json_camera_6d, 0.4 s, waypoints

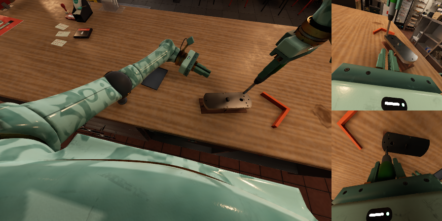R 358 -133 387, 0 41 91, -92 37 -17, 35. L 190 -171 508, 87 50 0, -46 81 -37, 9. Base. Camera 486, 0 -41 -91
{"right": {"position": [0.358, -0.133, 0.387], "rotation": [0.403, 0.833, -0.378, -0.915, 0.366, -0.170], "gripper": 0.035}, "left": {"position": [0.190, -0.171, 0.508], "rotation": [0.179, -0.322, -0.930, -0.463, 0.806, -0.368], "gripper": 0.009}, "base": [0.000, 0.000, 0.000]}

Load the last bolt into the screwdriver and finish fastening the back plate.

{"right": {"position": [0.358, -0.132, 0.390], "rotation": [0.403, 0.835, -0.376, -0.915, 0.366, -0.169], "gripper": 0.025}, "left": {"position": [0.170, -0.180, 0.509], "rotation": [0.179, -0.317, -0.931, -0.466, 0.806, -0.364], "gripper": 0.010}, "base": [0.000, 0.000, 0.000]}
